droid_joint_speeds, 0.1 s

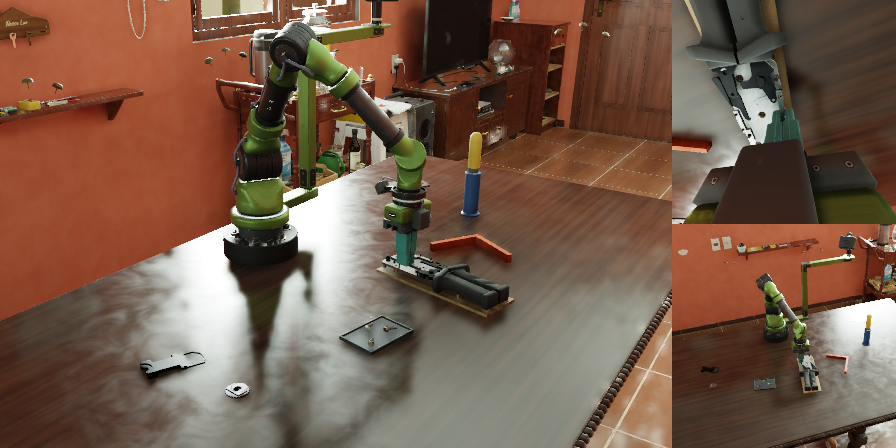R joints 30 29 48 121 -46 50 36, 343 63 49, 0 -1 -100, -17 -98 1, 5. Camera 1021 -1156 658, -54 76 -36, 82 58 1

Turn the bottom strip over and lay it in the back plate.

[-0.06, 0.07, -0.07, 0.00, -0.05, -0.07, 0.07, 1.00]
